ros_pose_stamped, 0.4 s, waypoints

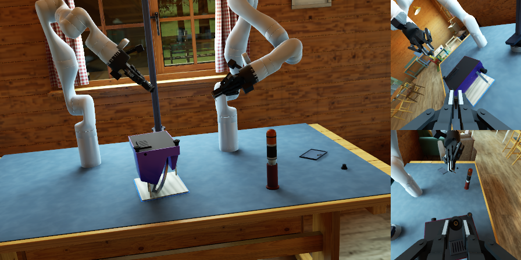R 428 -22 404, 0 68 -74, 100 0 0, 23. L 409 241 348, -2 -91 -41, -71 30 -63, 6. Camera 1786 22 599, -96 8 -27, 11 99 -8
right_pose: {position: {x: 0.4284, y: -0.0223, z: 0.4044}, orientation: {x: -0.658, y: -0.660, z: -0.256, w: 0.256}}
right_gripper: {position: 0.0231}
left_pose: {position: {x: 0.4086, y: 0.2408, z: 0.3475}, orientation: {x: 0.320, y: -0.776, z: 0.498, w: 0.219}}
left_gripper: {position: 0.0063}

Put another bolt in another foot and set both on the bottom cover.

right_pose: {position: {x: 0.4283, y: -0.0224, z: 0.4045}, orientation: {x: -0.658, y: -0.660, z: -0.257, w: 0.256}}
right_gripper: {position: 0.0000}
left_pose: {position: {x: 0.4211, y: 0.1529, z: 0.4020}, orientation: {x: 0.452, y: -0.632, z: 0.507, w: 0.373}}
left_gripper: {position: 0.0055}
